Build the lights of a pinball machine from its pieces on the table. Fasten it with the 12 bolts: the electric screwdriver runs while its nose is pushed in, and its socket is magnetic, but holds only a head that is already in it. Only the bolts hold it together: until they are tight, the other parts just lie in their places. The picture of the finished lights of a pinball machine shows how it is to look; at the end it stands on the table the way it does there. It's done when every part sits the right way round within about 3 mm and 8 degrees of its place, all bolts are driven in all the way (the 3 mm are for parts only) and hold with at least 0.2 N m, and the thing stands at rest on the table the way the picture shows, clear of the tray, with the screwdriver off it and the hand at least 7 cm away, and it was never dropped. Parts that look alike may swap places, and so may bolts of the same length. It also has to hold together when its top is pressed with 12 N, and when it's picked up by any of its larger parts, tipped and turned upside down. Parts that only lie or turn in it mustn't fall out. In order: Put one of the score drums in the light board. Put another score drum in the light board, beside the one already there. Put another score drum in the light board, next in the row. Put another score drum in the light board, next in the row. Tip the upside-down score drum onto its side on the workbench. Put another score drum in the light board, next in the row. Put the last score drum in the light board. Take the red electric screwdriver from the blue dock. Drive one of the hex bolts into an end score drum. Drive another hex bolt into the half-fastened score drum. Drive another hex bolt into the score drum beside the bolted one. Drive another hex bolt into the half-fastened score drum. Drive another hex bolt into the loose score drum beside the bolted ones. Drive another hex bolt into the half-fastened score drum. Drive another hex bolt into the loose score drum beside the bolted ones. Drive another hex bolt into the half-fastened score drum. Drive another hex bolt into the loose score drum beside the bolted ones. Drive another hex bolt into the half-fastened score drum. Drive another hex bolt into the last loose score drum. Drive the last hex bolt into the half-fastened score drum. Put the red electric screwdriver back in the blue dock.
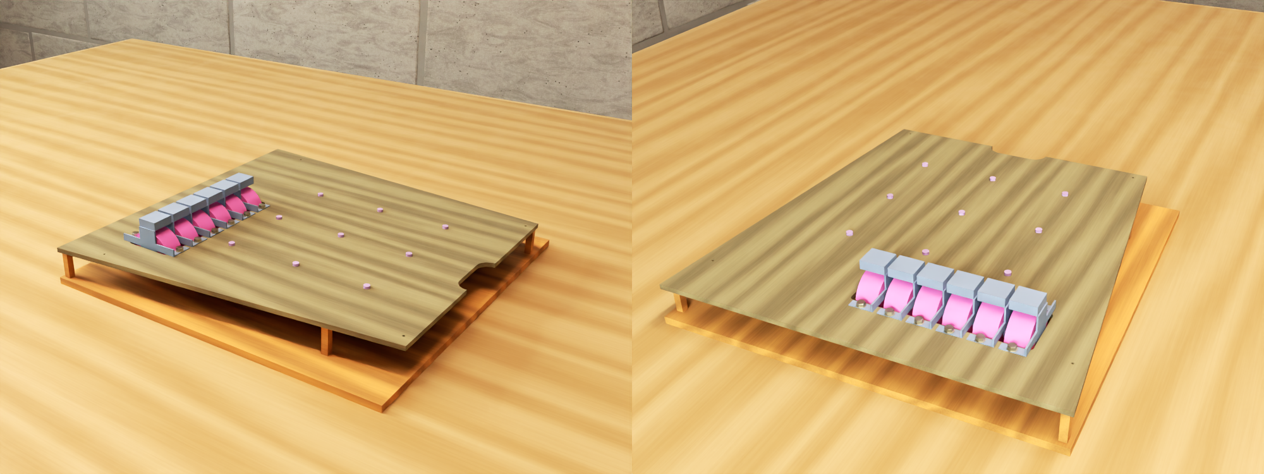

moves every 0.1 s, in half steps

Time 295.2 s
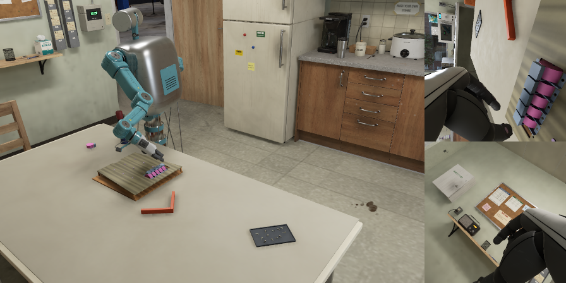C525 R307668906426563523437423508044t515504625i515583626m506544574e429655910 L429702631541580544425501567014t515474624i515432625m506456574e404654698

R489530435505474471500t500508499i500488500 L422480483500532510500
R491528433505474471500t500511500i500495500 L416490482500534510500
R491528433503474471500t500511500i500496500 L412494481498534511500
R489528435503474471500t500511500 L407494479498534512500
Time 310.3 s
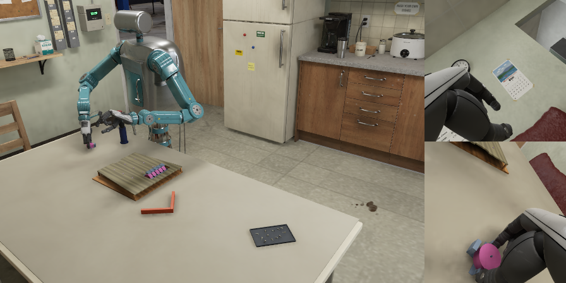C525 R318722715500600500514500401022t515520625i515571625m506543574e300655808 L368661631429547447538588528014t515474624i515432625m506456574e468673705

Rt501515497i502487497
Rm500500497
Ri501487497m500500497
Rm500500497
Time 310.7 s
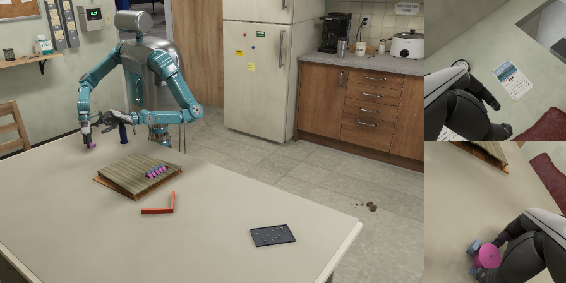C525 R318722715500600500514500401020t515521624i515570625m506544570e300655808 L368661631429547447538588528014t515474624i515432625m506456574e468673705

Rm500500497
Rm500500497
Rm500500497
Rm500500497
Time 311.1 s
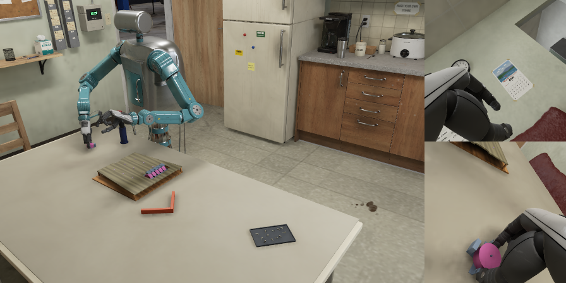C525 R318722715500600500514500401020t515521624i515570625m506544566e300655808 L368661631429547447538588528014t515474624i515432625m506456574e468673705

Rm500500497
Rm500501498
Rm500501498
Rt500514497
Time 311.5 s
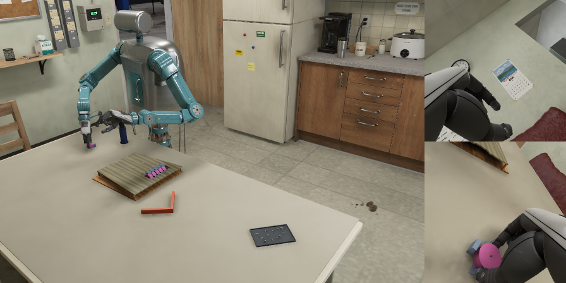C525 R318722715500600500514500401021t515521624i515570625m506545563e300655808 L368661631429547447538588528014t515474624i515432625m506456574e468673705

hold
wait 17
Rt501513497
hold
hold
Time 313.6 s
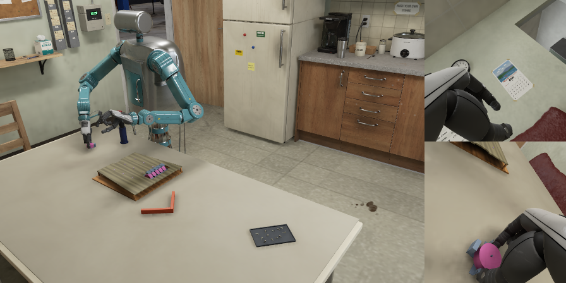C525 R318722715500600500514500401021t515521624i515570625m506545563e300655808 L368661631429547447538588528014t515474624i515432625m506456574e468673705

R500494500
R500476500
R498456502
R498444502500498502500e478470504
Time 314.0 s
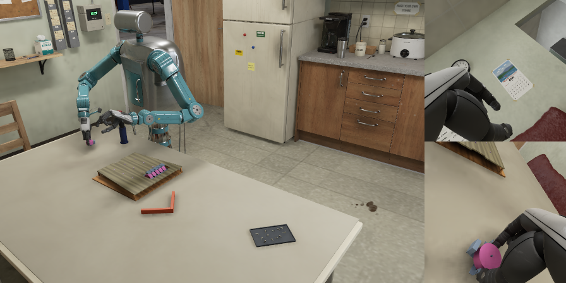C525 R318715715500600499514499401021t515521624i515570625m506545563e298654808 L368661631429547447538588528014t515474624i515432625m506456574e468673705

R496440503502492500500
R489444506502480500500
R483450509500470500500
R482460511500464500500
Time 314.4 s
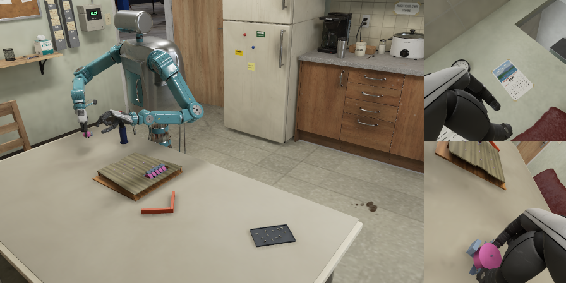C525 R315704717499600500530500405021t515521624i515570625m506545563e293645809 L368661631429547447538588528014t515474624i515432625m506456574e468673705

R480466512500464500500
R480470512502466500500
R483474509500472498500
R491486506500484498500
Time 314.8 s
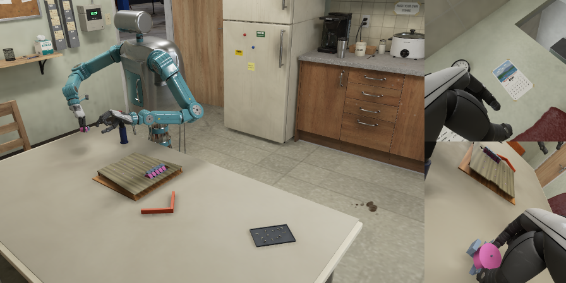C525 R312698719500600499551499414021t515521624i515570625m506545563e290640809 L368661631429547447538588528014t515474624i515432625m506456574e468673705

hold
hold
hold
Rt502514497
hold
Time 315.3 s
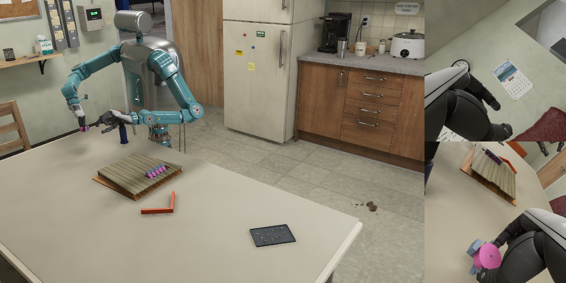C525 R312698719500600500552500414021t515522624i515570625m506545563e290640809 L368661631429547447538588528014t515474624i515432625m506456574e468673705

hold
B499505507
B498516522
B496529540
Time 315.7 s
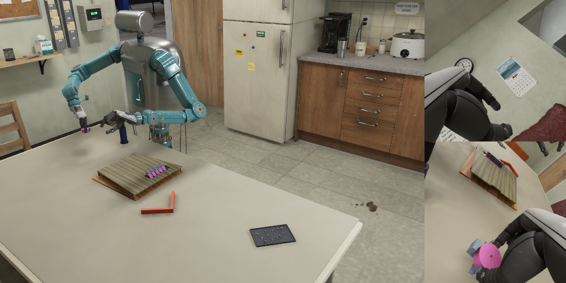C525 R317698712500600499555499417021t515522624i515570625m506545563e292640804 L378661627432547444537588529014t515474624i515432625m506456574e472673704

B494539553
Rt501513497 B493543558
R502498500500500502500 B493541555
B494533546
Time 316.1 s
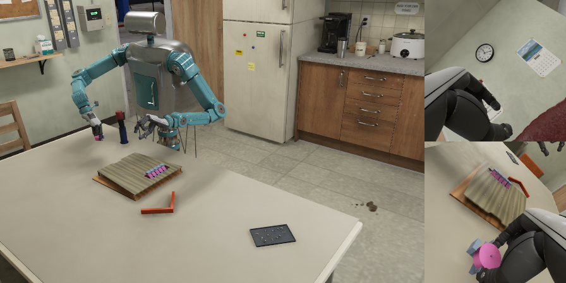C525 R345698685500600500569500427021t515522624i515570625m506545563e303640772 L419661611442547434531588535014t515474624i515432625m506456574e498673704

R498500502 B496521530
B499509513
B501508512
B503519527
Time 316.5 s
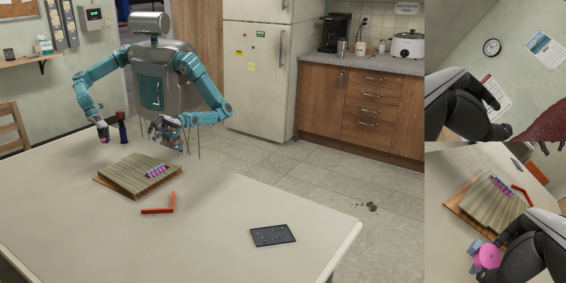C525 R354698678500600500573500432021t515521624i515570625m506545563e309640760 L432660608446547430529588537014t515474624i515432625m506456574e508673705

Rt500514497 B504532545
B504540556
B503543559
B503539554
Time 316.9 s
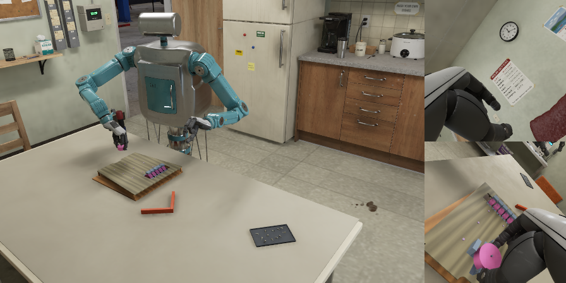C525 R384698654500600500584500445020t515522624i515570625m506545563e324640730 L473661599458547422522588541014t515474624i515432625m506456574e529673708

B503530542
B502518525
hold
hold
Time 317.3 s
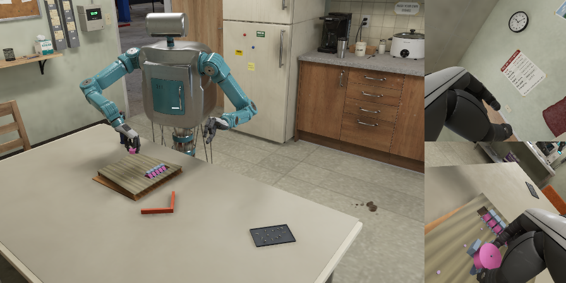C525 R396698647499600500587500451020t514522624i515570625m506545563e334640715 L489661597463547420519588543014t515474624i515432625m506456574e540673710

hold
hold
hold
hold
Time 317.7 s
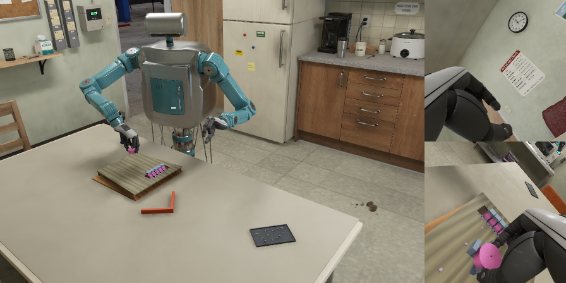C525 R396698647500600500587500450020t514522624i515570625m506545563e333640716 L488661598463547420520588543014t515474624i515432625m506456574e539673711

Rt502513497
hold
hold
hold
hold
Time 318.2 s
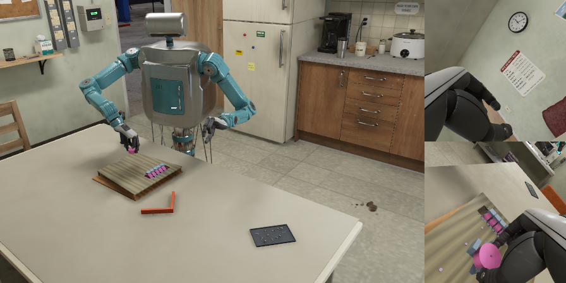C525 R396698647500600500587500450021t515522624i515570625m506545563e333640715 L488661598463547420520588543014t515474624i515432625m506456574e539673711

hold
hold
R500510500
R502526498t501514497
R502540498
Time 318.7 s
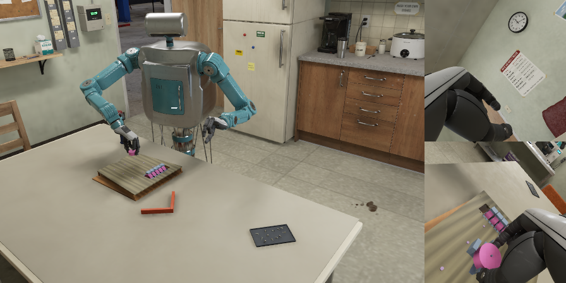C525 R396701647500600500587500450021t515522624i515570625m506545563e334641715 L488661598463547420520588543014t515474624i515432625m506456574e539673711

R504546497
R504546499
R502544500
R500532498
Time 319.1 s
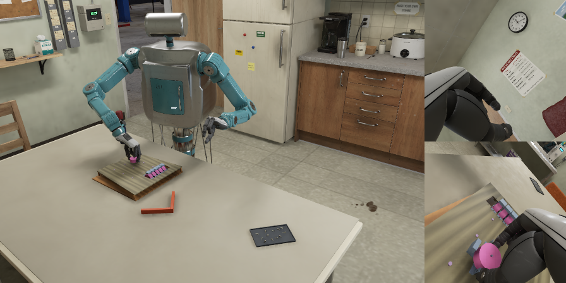C525 R396711647500600500587500450021t515522624i515570625m506545563e337646715 L488661598463547420520588543014t515474624i515432625m506456574e539673711

R500514500t500513497
R500502500
hold
hold
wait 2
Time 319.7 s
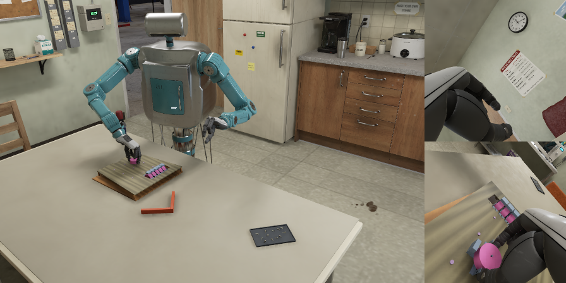C525 R396712647500600500587500450021t515522624i515570625m506545563e338647716 L488661598463547420520588543014t515474624i515432625m506456574e539673711

R500500500500498500500
R500504500
R500508500
R502508502
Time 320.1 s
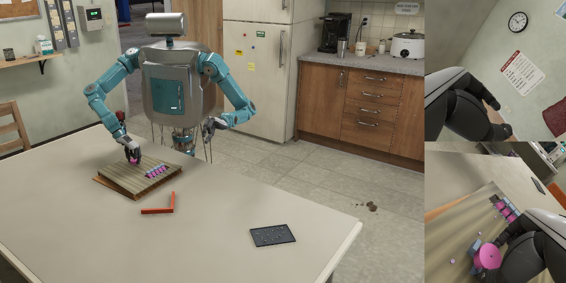C525 R396713647500600500587500451021t515522624i515570625m506545563e338647715 L488661598463547420520588543014t515474624i515432625m506456574e539673711

R500508502
hold
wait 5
Rt501512498i501489498
Rt501505499i501495499
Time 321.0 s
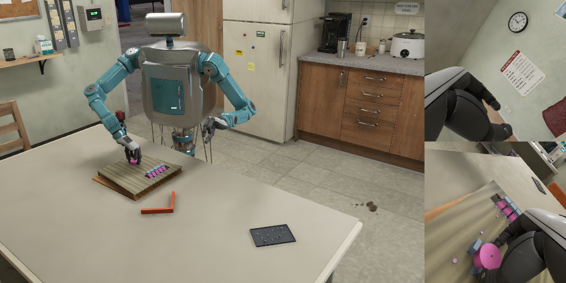C525 R397714647500600500587500451021t515522624i515570625m506545563e338648716 L488661598463547420520588543014t515474624i515432625m506456574e539673711

Rt500499500i500501500
hold
Rt500498500i500501500
Rt500498500i500502500
Rt500495500i500505500m500500501
Rt500491500i500510500m500499505
Rt500493500m500499506
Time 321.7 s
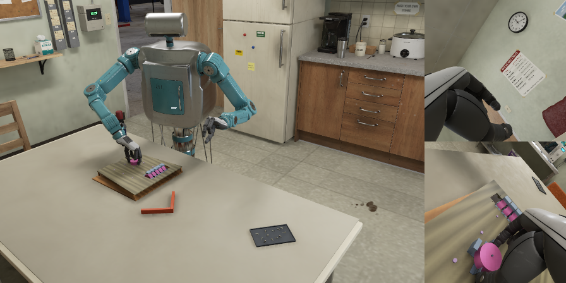C525 R396714647500600500587500451030t514515624i515577625m506544564e338648716 L488661598463547420520588543014t515474624i515432625m506456574e539673711

Rm500500506
Rm500500506
Rm500500505
Rm500500504
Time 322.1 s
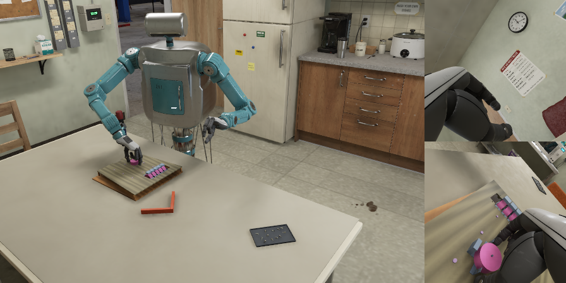C525 R397714647500600500587500451037t514511624i515582625m506544572e338648716 L488661598463547420520588543014t515474624i515432625m506456574e539673711

Rt501500501
hold
hold
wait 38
R502494500
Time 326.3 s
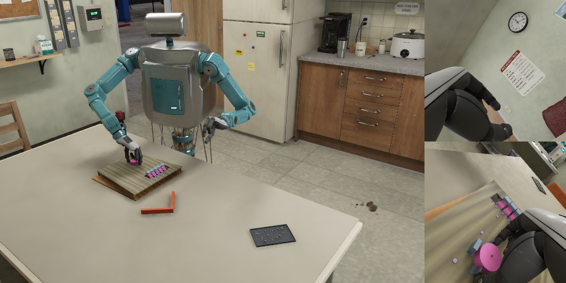C525 R397714647500600500587500451037t515511625i515582625m506544574e338648716 L488661598463547420520588543014t515474624i515432625m506456574e539673711

R502480500
R500466500
R500458500
R502452502498500500500t500504500i500495500
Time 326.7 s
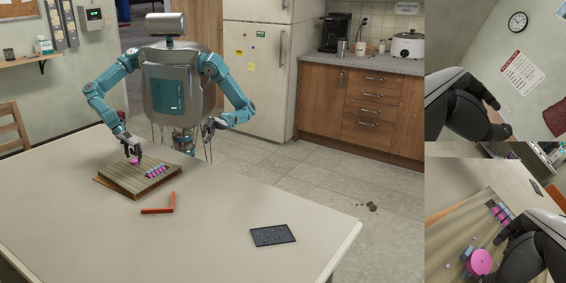C525 R397706647499600499587500451037t515511625i515582625m506544574e337645715 L488661598463547420520588543014t515474624i515432625m506456574e539673711

R503446504493502505500t500509500i500489500e480468501
R505450507488506510500t500502500i500496500
R510470512480508516500t500504499i501496499m500500499
R513486516475510518500t500510498i501491498m500500497
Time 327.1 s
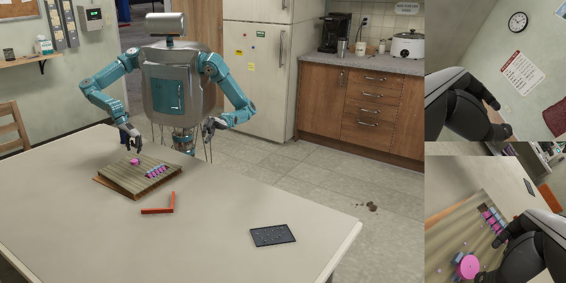C525 R398698648490599488585502447027t515517624i515575625m506544574e333640717 L488661598463547420520588543014t515474624i515432625m506456574e539673711

R515490514473510519500t501515498i502486498
R515492514475510518500t501512498m500500497
R515492514473510519500t501509499i501491499m500500497
R513492514473510521500t499494502i498508502m500500502
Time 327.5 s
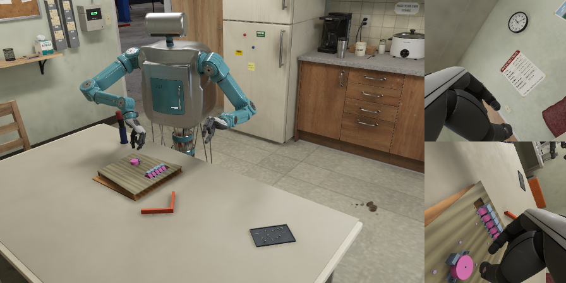C525 R400696651477593473581503441007t516531622i517562623m507544570e333643719 L488661598463547420520588543014t515474624i515432625m506456574e540673711

R513492514473510521500t499492502i498510502m500499504
R513492514473510521500
R513492514473510519500m500500502e522528496
R513492514473510519500
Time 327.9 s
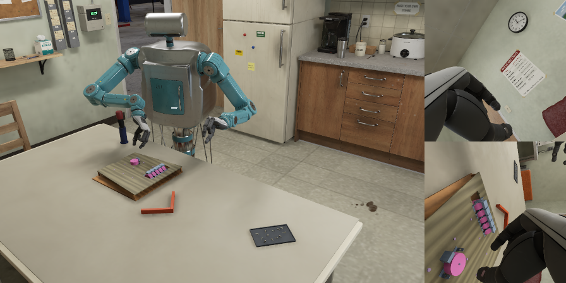C525 R402693653460580456575501434019t515523624i515571625m507543574e336649719 L488661598463547420520588543014t515474624i515432625m506456574e540673711

R512494512475510518500
R512494508480508516500
R507498505489504508500
hold
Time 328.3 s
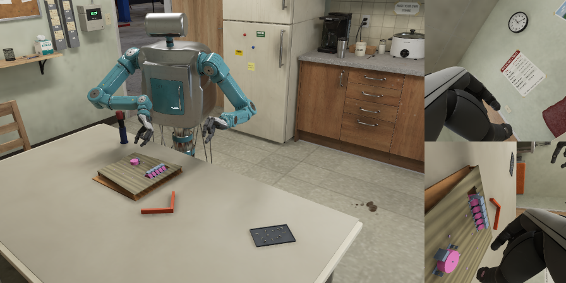C525 R404692655451571449572500430019t515523624i515571625m507543574e341654719 L488661598463547420520588543014t515474624i515432625m506456574e539673711

hold
hold
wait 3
B499496504
B494486516
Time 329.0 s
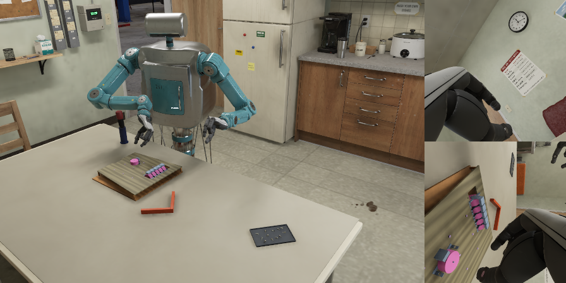C525 R404692655451571449572500431019t515523624i515571625m507543574e341654719 L489661599464547419519588543014t515474624i515432625m506456574e539673711

B489472531
R497498505 B485459544
B482451553
B481449556
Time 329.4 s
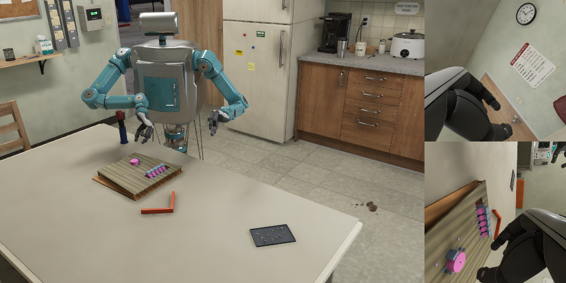C525 R403692664459571443581500442019t515523624i515571625m507543574e333654718 L495661620476547415513588545014t515474624i515432625m506456574e531673735

B483452552
B486461543
B490473530
B495488514
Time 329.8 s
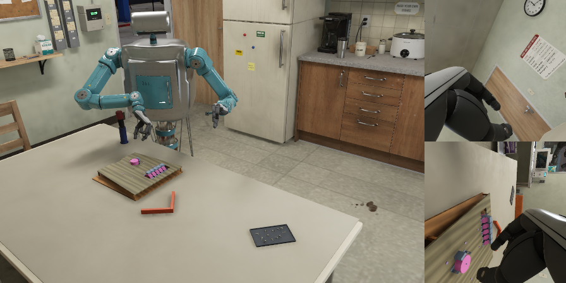C525 R401692671466571438588500452019t515523624i515571625m507543574e324654716 L498661638486547413508588546014t515474624i515432625m506456574e518673759

hold
hold
hold
hold
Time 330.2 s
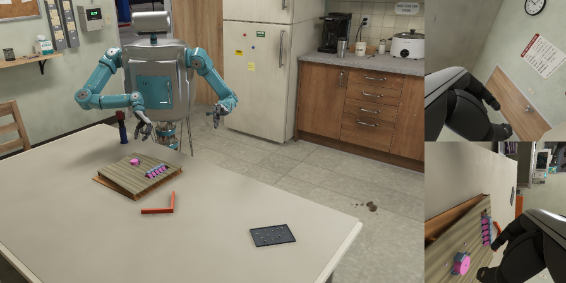C525 R402692670466571438588500452019t515523624i515571625m507543574e324654715 L498661637486547413508588546014t515474624i515432625m506456574e518673760

hold
hold
hold
hold
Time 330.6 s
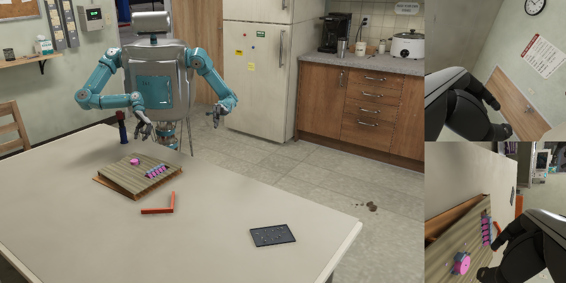C525 R402692670466571438588500452019t515523624i515571625m507543574e324654715 L498661637486547413508588546014t515474624i515432625m506456574e518673760

hold
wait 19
R502504498
R504520489
R508540478500498500500
